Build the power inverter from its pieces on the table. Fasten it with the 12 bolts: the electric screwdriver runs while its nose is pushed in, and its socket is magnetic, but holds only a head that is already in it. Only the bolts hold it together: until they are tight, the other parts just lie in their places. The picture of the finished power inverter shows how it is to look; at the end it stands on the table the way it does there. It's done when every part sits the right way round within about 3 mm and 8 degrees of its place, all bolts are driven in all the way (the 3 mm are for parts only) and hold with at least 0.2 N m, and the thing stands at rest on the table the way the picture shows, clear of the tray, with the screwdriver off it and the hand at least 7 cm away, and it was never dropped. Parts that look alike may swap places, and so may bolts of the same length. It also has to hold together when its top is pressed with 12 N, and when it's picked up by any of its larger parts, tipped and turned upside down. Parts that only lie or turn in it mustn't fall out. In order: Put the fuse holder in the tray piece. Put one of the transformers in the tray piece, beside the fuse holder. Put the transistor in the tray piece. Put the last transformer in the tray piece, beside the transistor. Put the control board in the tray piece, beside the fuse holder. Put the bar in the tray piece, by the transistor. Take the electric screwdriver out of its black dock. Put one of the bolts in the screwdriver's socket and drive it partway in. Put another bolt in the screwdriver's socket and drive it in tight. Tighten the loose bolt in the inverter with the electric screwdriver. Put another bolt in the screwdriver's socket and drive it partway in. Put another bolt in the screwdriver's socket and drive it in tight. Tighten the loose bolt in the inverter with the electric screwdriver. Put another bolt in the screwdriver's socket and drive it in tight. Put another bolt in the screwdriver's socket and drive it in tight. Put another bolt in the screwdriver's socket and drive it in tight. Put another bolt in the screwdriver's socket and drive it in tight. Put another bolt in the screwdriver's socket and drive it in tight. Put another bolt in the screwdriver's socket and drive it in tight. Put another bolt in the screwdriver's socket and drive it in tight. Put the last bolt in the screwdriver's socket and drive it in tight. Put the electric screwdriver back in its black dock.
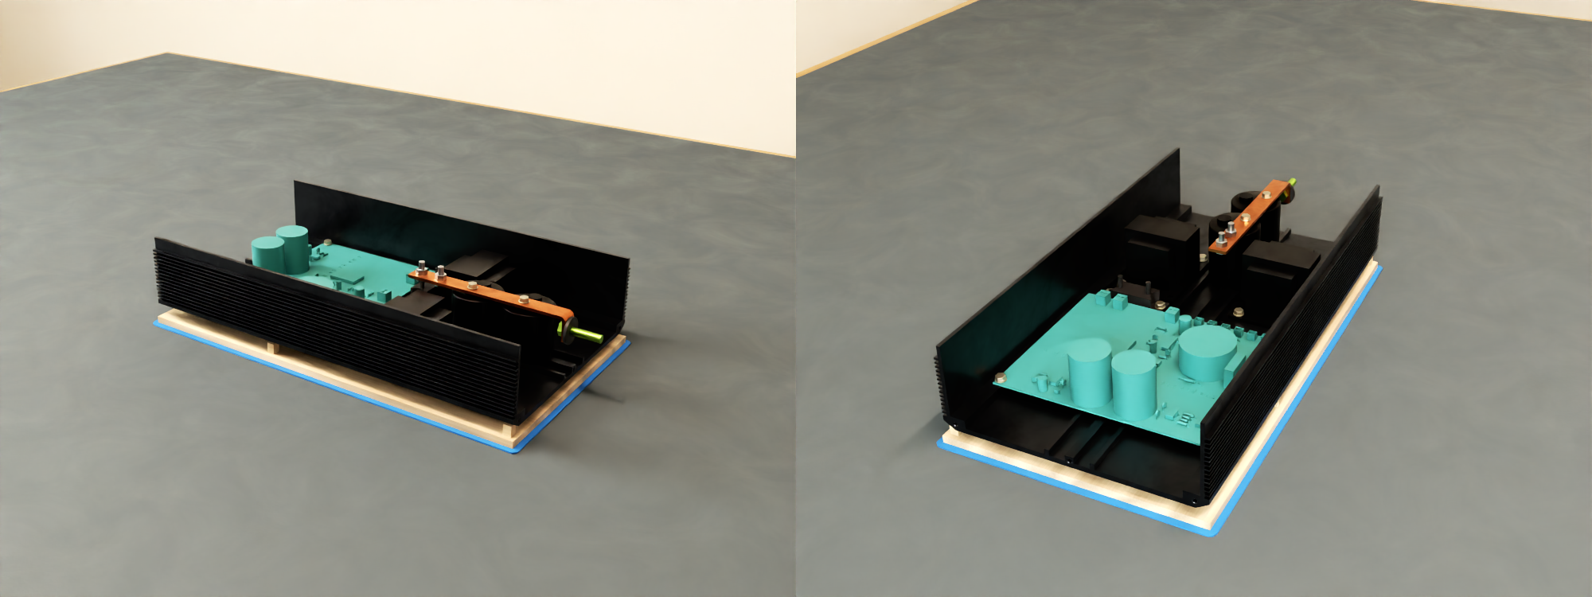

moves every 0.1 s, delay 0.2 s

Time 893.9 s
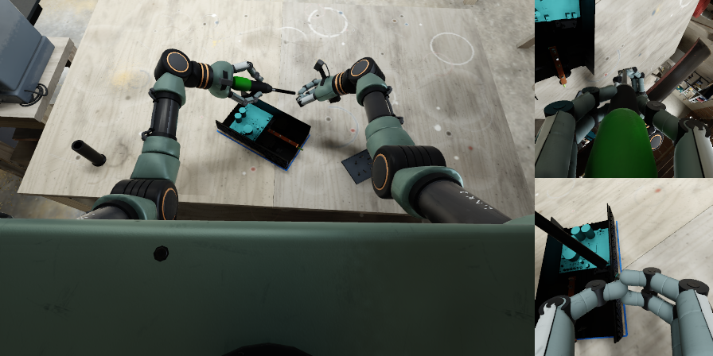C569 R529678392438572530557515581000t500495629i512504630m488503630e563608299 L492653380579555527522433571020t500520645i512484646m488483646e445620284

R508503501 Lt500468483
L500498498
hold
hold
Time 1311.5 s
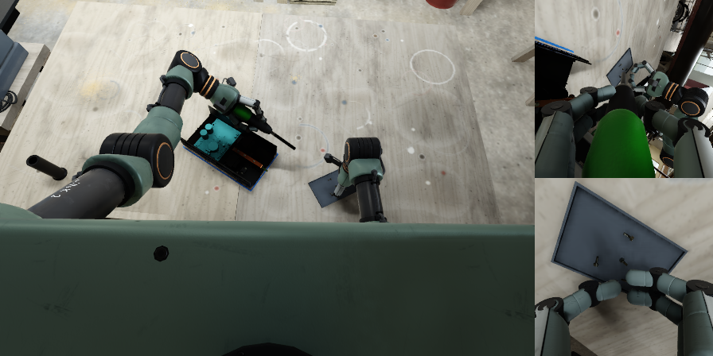C569 R561701325507600499553496585005t500488630i512510630m488510630e556631245 L493665360578555470558419502020t500519644i512483646m488481646e445607301

hold
hold
hold
hold
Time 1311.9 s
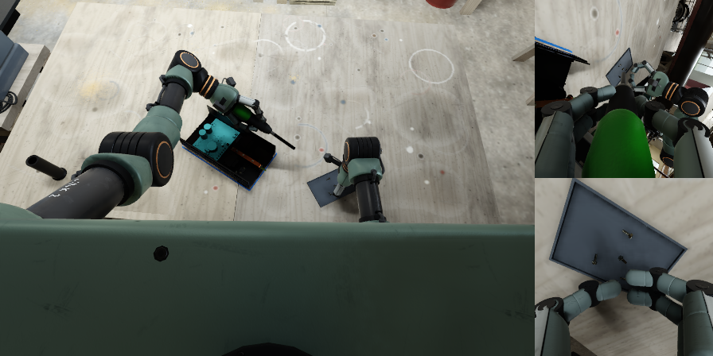C569 R561701325508600499553497585005t500488630i512510630m488510630e557631246 L493665360578555470558418503020t500519644i512483646m488481646e445607301

hold
hold
hold
L499498499
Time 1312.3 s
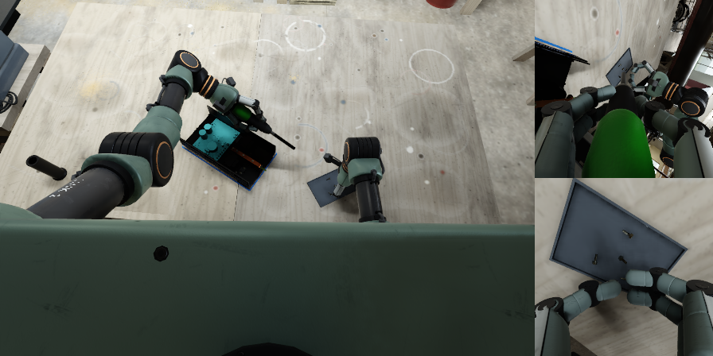C569 R561701325507600499553497585005t500488630i512510630m488510630e556631246 L493665360578555470558419503020t500519644i512483646m488481646e444607301

hold
hold
hold
hold
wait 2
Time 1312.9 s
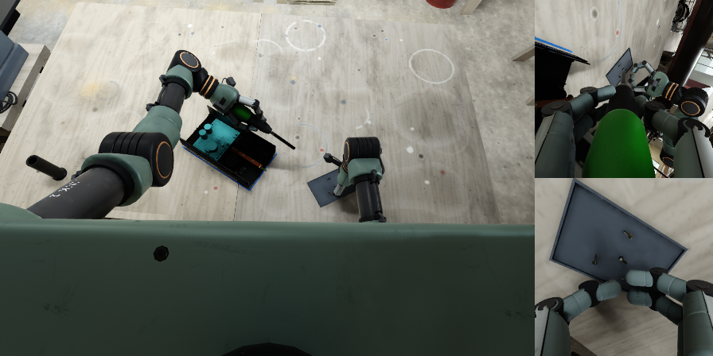C569 R561701325507600499553497585005t500488630i512510630m488510630e557631246 L493665360578555470558418503020t500519644i512483646m488481646e445607301

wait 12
Lm500527487
hold
hold
hold
hold
hold
hold
hold
R500500499
R500502500
R499505501
R499510501
R499514501
R499514501501499500500
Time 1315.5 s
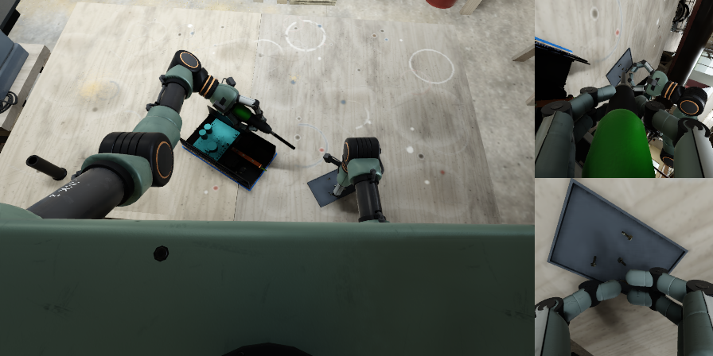C569 R561703325508600499553496585005t500488630i512510630m488510630e556631247 L493665360578555470558419502020t500519644i512483646m488481646e445607301

R499512500
R500508499
R500503499
R500501499
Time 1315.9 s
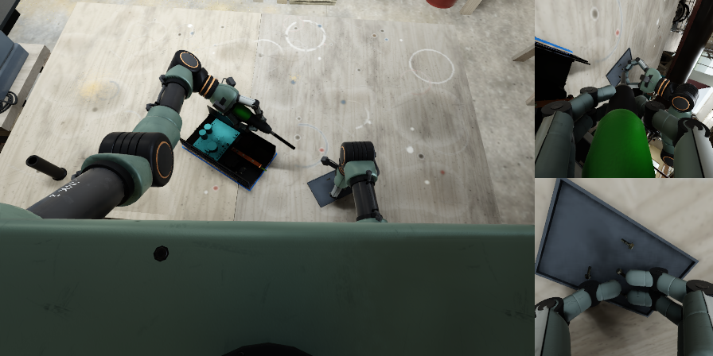C569 R560709326508600500552496585005t500488630i512510630m488510630e557630248 L493665360578555470558419502020t500519644i512483646m488481646e445607301

hold
R500499499
Lt500470485
hold
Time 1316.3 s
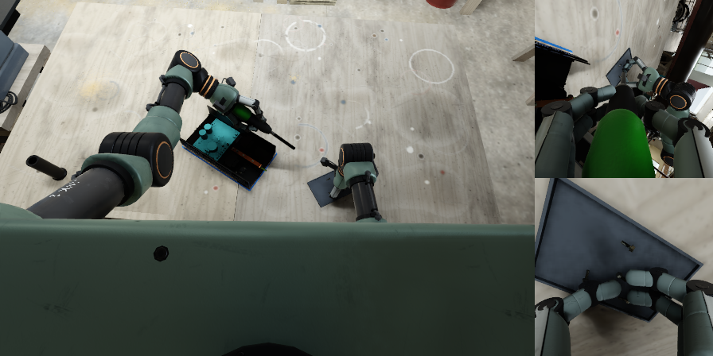C569 R560710326507600500552496585005t500488630i512510630m488510630e557630248 L493665360578555470558418503020t500519644i512483646m488481646e445607301

R500500499
R500502499
R500503499
R500502499
Rt500505500i500496500m500495500
hold
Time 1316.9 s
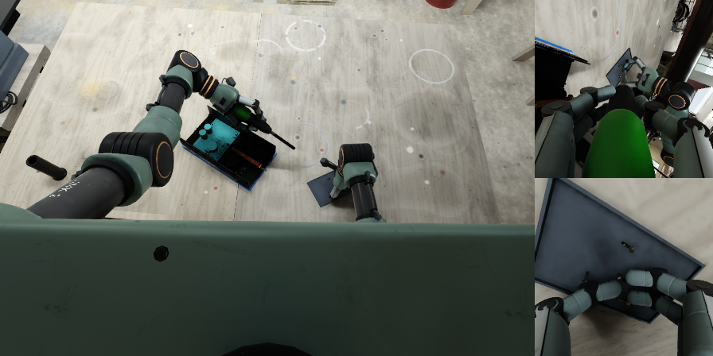C569 R560711326507600500552496585004t500489629i512510630m488510630e557630249 L493665360578555470558418502020t500519644i512483646m488481646e445607301

Ri500496501m500495500
Rt500499501i500500501m500499500
Rt500502499i500498500m500497499
Rt500505497i500496498m500495497
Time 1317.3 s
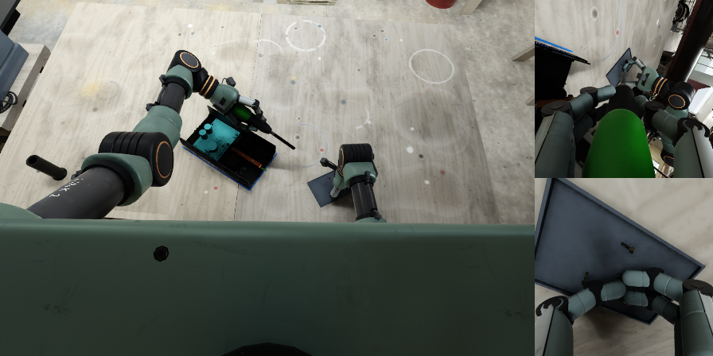C569 R560711326507600500552496585000t500494629i512506630m488506631e557630249 L493665360578555470558418503020t500519644i512483646m488481646e445607301

Rt500506496i500495497m500494496
Rt500504498i500497499m500496498
Rt500501500i500499501m500499500
hold
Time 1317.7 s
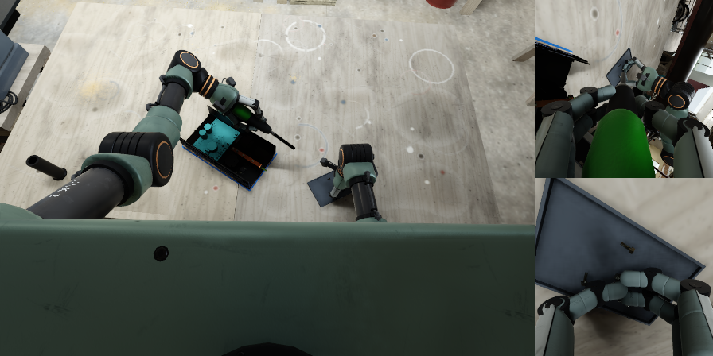C569 R560711326507600500552496585000t500495628i512505628m488503629e557630249 L493665360578555470558419502020t500519644i512483646m488481646e445607301

R500497499
R501494499
R501487499t500502499
R500481499
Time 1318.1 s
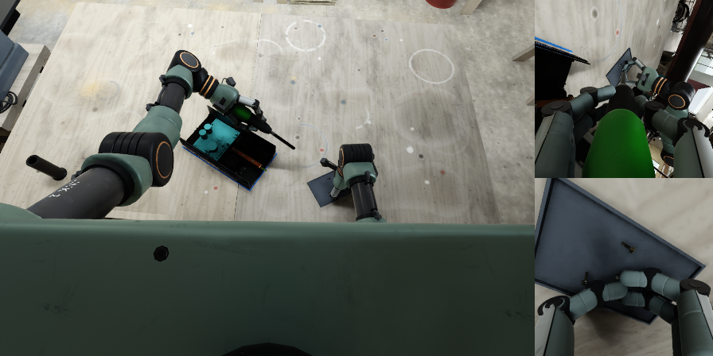C569 R560710326507600500552496585000t500495628i512505630m488503630e557630248 L493665360578555470558418503020t500519644i512483646m488481646e445607301

R500478499
R500478499
R500484499
R500493499
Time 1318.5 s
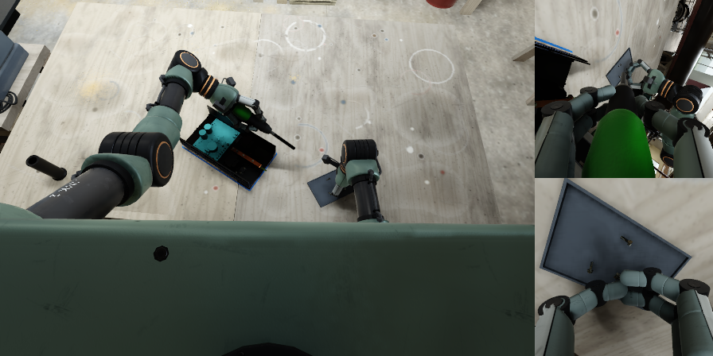C569 R561703326507600500552496585000t500495628i512504630m488504630e556631246 L493665360578555470558418502020t500519644i512483646m488481646e445607301

hold
hold
hold
hold
